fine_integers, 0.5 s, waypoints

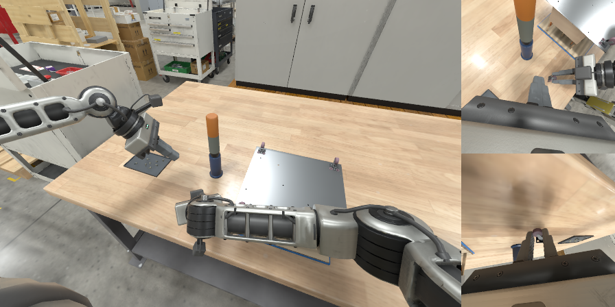R 382 220 24, 52 42 -74, -59 80 4, 18. L 427 297 155, 29 -50 -82, -87 -50 0, 0. Base. Head 19 43. Camera 119 27 509, 70 24 -68, 32 -95 0
38192,22040,2364,-7398,23153,3409,1808,42680,29679,15527,23697,-13737,7488,0,0,0,0,3260,7425

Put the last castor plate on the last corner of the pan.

29926,20210,11161,-2503,27572,6102,928,42678,29678,15526,23660,-13743,7516,0,6,7,3,3255,7425
